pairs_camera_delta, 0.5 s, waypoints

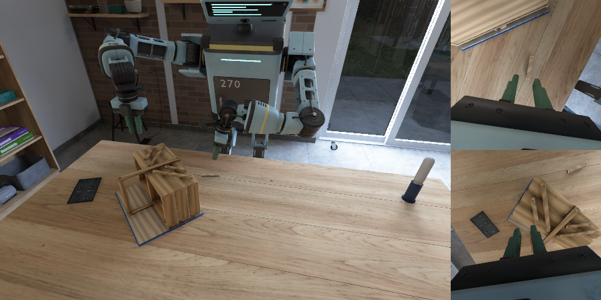R -333 -75 904, 0 84 54, 99 7 -11, 21. L -44 19 1033, -27 80 53, 3 -54 84, 30. Base. Camera 1468, 0 -84 -54

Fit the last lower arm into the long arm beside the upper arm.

R: position x=-11 y=-19 z=-8 rotation rx=+0.0 ry=+0.0 rz=-0.1 | L: position x=-9 y=+59 z=+57 rotation rx=-0.7 ry=+6.9 rz=-14.6
